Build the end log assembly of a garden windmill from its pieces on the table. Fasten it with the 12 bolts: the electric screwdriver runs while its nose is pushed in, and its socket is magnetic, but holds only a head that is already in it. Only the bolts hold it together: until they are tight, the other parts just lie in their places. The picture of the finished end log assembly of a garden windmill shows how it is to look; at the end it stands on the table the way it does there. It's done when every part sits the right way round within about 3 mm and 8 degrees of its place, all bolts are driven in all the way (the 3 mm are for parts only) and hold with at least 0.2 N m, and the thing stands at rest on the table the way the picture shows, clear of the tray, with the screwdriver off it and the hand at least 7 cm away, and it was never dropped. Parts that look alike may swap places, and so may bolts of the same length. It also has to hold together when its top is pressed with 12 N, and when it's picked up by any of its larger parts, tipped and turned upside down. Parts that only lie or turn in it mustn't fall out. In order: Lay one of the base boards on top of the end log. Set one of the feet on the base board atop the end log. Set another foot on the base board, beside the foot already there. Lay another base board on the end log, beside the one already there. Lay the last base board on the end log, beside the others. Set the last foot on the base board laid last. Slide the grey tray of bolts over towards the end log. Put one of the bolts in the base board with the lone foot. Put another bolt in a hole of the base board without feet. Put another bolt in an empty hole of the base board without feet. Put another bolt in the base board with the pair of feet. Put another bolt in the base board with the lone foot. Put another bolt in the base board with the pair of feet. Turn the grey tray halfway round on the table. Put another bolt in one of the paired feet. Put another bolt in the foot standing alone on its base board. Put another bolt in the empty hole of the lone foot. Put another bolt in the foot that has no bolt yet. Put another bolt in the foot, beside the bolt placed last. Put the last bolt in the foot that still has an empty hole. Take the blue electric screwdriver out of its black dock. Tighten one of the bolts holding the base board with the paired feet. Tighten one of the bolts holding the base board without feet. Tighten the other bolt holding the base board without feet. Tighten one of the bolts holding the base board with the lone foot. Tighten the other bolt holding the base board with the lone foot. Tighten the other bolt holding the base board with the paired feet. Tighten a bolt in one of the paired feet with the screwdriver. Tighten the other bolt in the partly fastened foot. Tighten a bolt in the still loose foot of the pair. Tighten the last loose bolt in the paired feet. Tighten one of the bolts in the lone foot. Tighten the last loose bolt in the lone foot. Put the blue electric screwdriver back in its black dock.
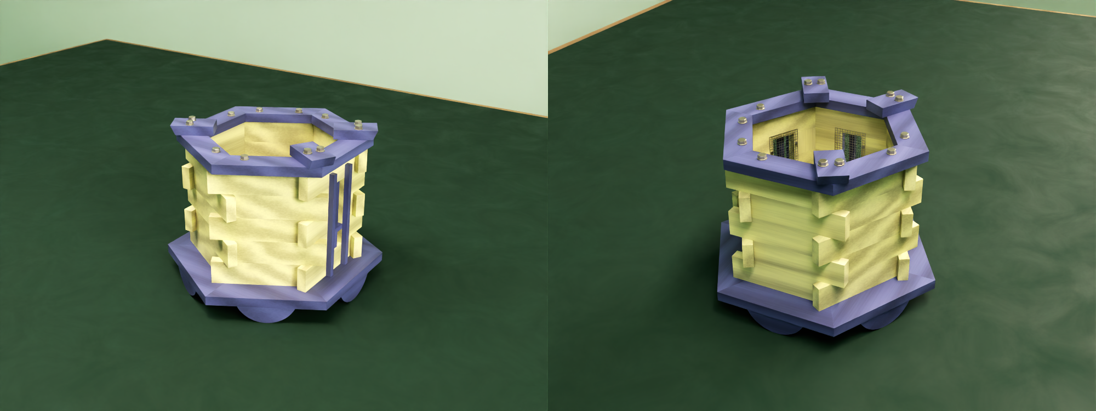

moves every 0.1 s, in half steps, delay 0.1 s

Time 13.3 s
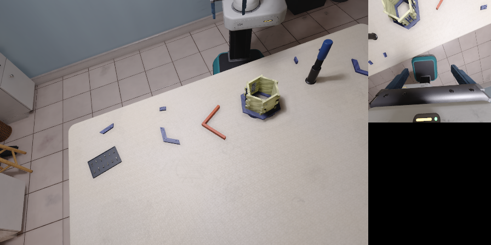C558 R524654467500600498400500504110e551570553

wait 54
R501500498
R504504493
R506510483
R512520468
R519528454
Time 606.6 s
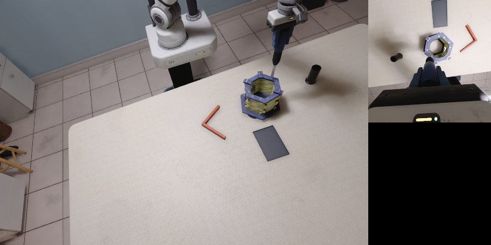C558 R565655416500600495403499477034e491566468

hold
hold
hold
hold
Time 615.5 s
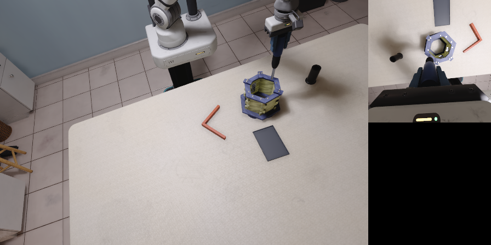C558 R565660416502600495403500476034e492566467

hold
hold
R502510501
R503498504499500502500
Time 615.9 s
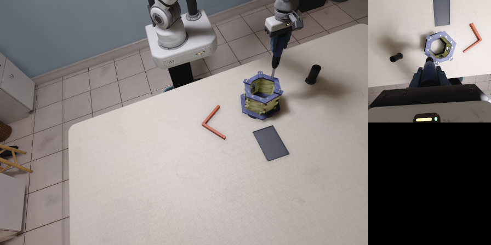C558 R565660416501600495403500476034e492567467

R505490507496500503500
R506494510495500502500
R506498510494500504500
R510498512493500505500
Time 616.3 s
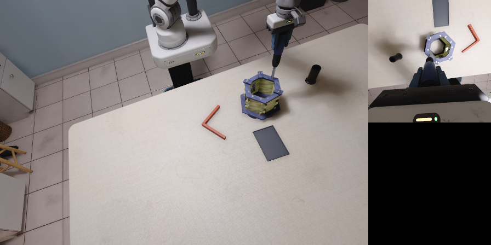C558 R566659418499600491403497476034e493566469

R513500514492500507500
R516500517491500509500
R517502520489500508500
R517502520486500509500
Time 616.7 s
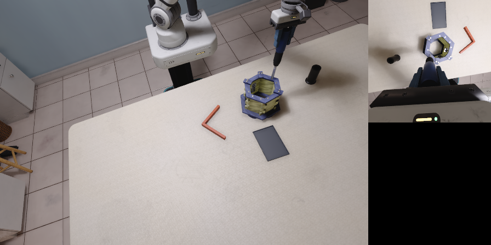C558 R569660421492598484403488477034e496568471

R517504520488500510500
R518504518488500510500
R517504520488500510500
R515504519486500509500
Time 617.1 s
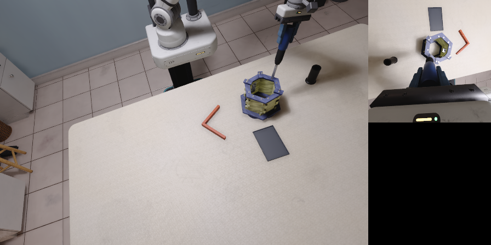C558 R573661425483595474405478479034e502570474

R513504518489500508500
R512504515490500506500
R511504513490500506500
R510504512492500507500
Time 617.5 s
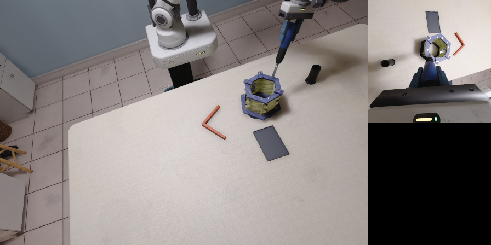C558 R576663429477592467406470481034e506572476

R507500508493500505500
R503496504
R498486499
R492476494502500496500
